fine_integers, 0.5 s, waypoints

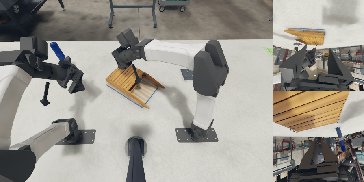R 402 78 886, 47 56 -68, -75 66 2, 14. L 247 256 940, 45 -48 -75, 75 66 3, 70. Camera -90 -1 1392, 55 -1 -84, -2 -100 0
40150,7801,88608,-9694,21494,4457,1370,24664,25602,94010,10309,22280,-3470,6992

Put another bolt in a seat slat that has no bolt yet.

47617,-9404,85971,-5934,25525,2469,1370,24689,25602,94034,10320,22276,-3466,6992
